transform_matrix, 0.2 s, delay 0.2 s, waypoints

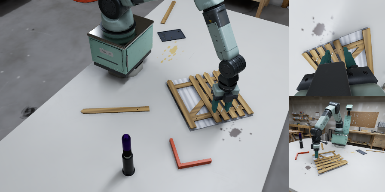R 551 -94 81, 2 -3 -100, -80 -60 0, 44. Camera 681 -920 958, -36 59 -72, 85 52 0
matrix: 0.602 -0.798 0.018 0.551 -0.798 -0.603 -0.027 -0.094 0.032 0.002 -0.999 0.081; gripper: 0.044

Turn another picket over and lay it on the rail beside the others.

matrix: -0.002 -1.000 -0.012 0.478 -0.987 0.004 -0.159 -0.185 0.159 0.012 -0.987 0.081
